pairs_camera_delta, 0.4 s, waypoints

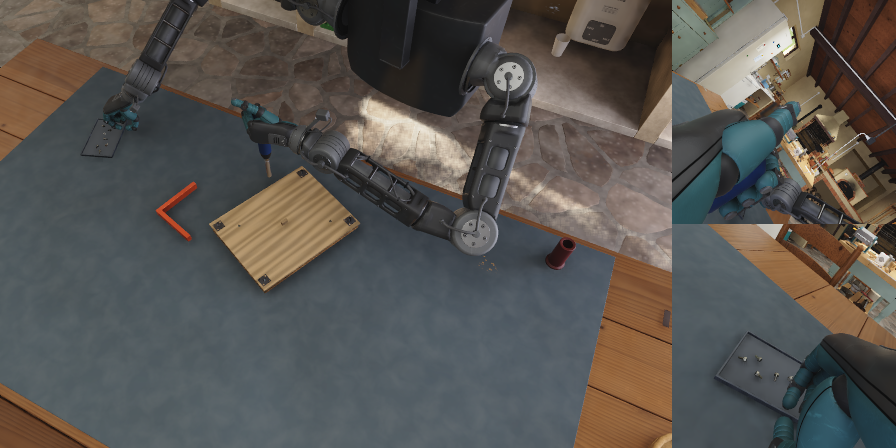R -621 -278 1525, -3 59 81, -99 -14 7, 3, tips 17 34 106, 18 60 108, 6 44 75, -10 40 66. L -191 -280 1171, -44 -78 46, 90 -34 28, 0, tips 65 -96 79, 22 -37 73, 5 -37 74, -11 -35 72. Base. Camera 1172, 0 -54 -84

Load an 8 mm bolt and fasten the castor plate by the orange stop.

R: position x=-67 y=+39 z=-1 rotation rx=+2.7 ry=-3.5 rz=-4.8 grip=-1 thumb thumb_x=+0 thumb_y=+0 thumb_z=+0 index index_x=+0 index_y=+0 index_z=+0 middle middle_x=+0 middle_y=+0 middle_z=-1 ring ring_x=+0 ring_y=+0 ring_z=+0 | L: position x=+0 y=+0 z=-1 rotation rx=-0.3 ry=+0.1 rz=-0.1 thumb thumb_x=+0 thumb_y=+0 thumb_z=+0 index index_x=+0 index_y=-2 index_z=-4 middle middle_x=+0 middle_y=-2 middle_z=-6 ring ring_x=+0 ring_y=-2 ring_z=-4 | base forward=+0 left=+0 turn_left=+0.0
